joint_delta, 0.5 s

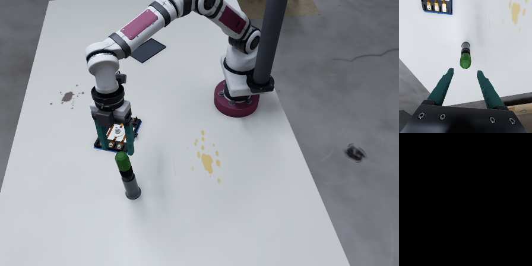R joints -37 38 63 -18 83 -56, 403 339 1003, 6 18 -98, -93 37 1, 58. Camera 275 837 1661, -10 -61 -78, -99 15 1

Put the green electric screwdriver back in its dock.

done
